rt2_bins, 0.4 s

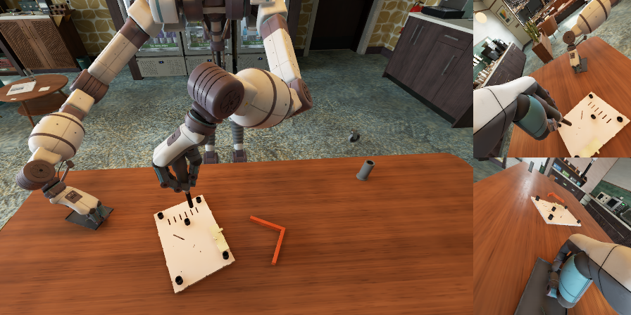R 644 -482 764, 1 0 -100, 43 90 1, 0, tips 25 46 131, 27 71 134, 9 53 85. L 754 -80 1074, 7 9 -99, -27 96 7, 5, tips 20 -44 152, 33 -80 156, 8 -59 149. Base. Camera 1112 38 1487, -73 3 -68, 5 100 -2

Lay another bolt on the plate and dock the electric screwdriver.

0 128 128 126 128 128 128 254 127 126 130 127 129 130 128 129 136 128 128 128 128 128 128 255 128 128 128 128 128 128 128 128 128 128 128 128
